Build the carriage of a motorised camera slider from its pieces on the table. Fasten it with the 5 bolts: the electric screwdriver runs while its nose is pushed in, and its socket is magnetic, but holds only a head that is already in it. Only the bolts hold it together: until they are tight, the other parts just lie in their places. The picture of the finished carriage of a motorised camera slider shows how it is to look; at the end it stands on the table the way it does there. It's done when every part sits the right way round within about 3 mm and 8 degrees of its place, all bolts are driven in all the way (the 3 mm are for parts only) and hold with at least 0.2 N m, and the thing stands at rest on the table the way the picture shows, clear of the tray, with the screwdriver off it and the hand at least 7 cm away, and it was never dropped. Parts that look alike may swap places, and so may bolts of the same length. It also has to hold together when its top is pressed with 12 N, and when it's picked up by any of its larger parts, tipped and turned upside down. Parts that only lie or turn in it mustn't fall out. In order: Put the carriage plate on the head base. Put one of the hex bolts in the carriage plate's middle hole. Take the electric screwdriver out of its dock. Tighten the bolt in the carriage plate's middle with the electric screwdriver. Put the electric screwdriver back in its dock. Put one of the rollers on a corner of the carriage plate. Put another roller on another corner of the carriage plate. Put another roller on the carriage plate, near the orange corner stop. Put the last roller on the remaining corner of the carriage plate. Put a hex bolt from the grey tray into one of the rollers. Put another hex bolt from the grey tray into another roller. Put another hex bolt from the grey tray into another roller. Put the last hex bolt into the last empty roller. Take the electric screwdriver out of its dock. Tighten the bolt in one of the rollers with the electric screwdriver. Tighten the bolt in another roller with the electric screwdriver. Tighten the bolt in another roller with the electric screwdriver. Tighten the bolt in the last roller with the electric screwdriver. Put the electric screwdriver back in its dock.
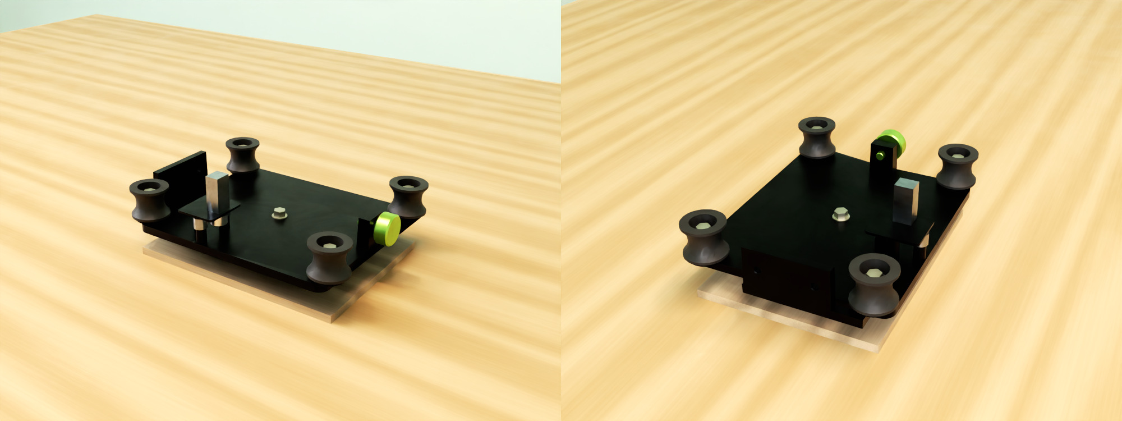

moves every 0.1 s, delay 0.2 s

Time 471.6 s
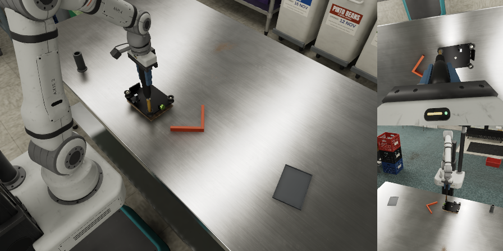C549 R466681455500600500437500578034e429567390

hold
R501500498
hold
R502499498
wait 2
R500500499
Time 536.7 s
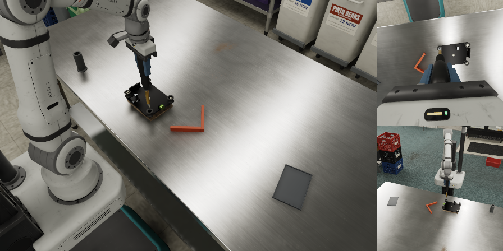C549 R466667455500600501437499577034e424565383

R499493500
hold
hold
hold
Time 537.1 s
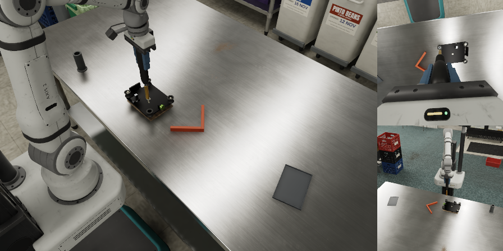C549 R466663455500600502437499577034e424565381

hold
hold
hold
hold
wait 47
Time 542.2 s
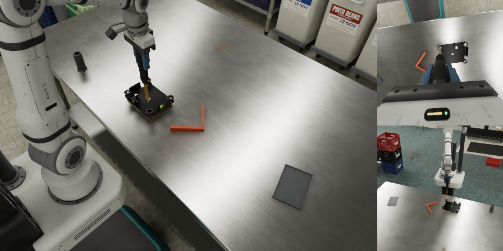C549 R466663455500600501437499577034e424565381

hold
hold
hold
hold
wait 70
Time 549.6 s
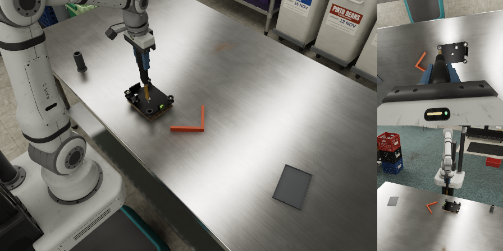C549 R466663455500600501437499577034e424565381

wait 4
R505502498500503500500
R512507495500507500500
R523513491500513500500
R533516487499518500500
R538518483499522500500
R540519483499523500500
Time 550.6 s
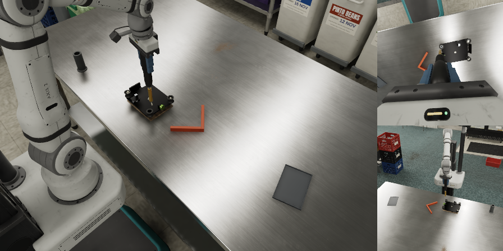C549 R471666453500600502445499583034e426565383

R534520485499522499500
R522522490499518499500
R510521495500513499500
R503517498
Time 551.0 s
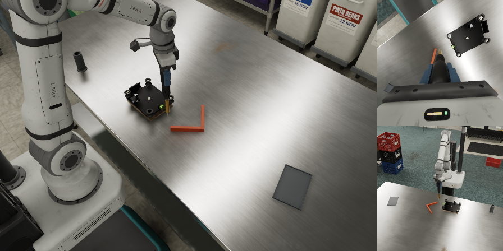C549 R486675446500600500474500596034e433567387

R500513500500502500500
R500512501
R500509501
hold
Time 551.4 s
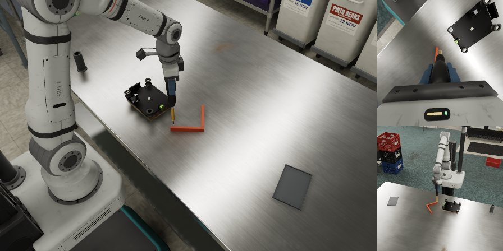C549 R489683445500600500485500599034e437568391

hold
hold
hold
hold
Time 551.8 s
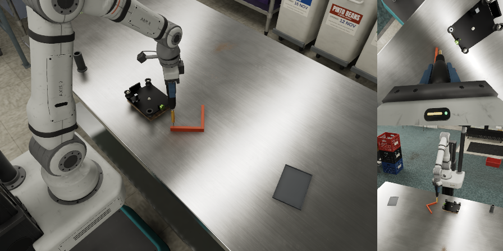C549 R489686445500600500485500599034e438569392

hold
hold
hold
hold
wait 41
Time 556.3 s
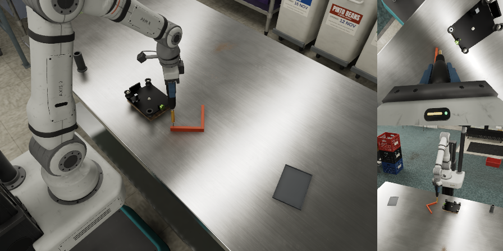C549 R489686445500600500485500599034e438569392

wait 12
R500499499
R500499498
R500499497
hold
R500498498
R500498498
